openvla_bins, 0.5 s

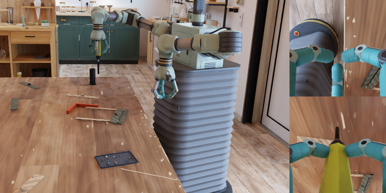R -284 -259 2144, -3 95 30, 85 18 -50, 25, tips 0 -21 132, 18 9 132, -17 10 132. L 83 7 1559, -4 95 30, -79 15 -60, 14, tips 0 15 133, 13 -8 133, -13 -8 133. Base. Camera 644, 4 -95 -30

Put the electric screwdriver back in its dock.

105 93 208 127 222 157 17 128 128 128 128 128 128 128 128 128 128 128 128 128 128 128 26 128 128 128 128 128 128 128 128 128 128 128 128
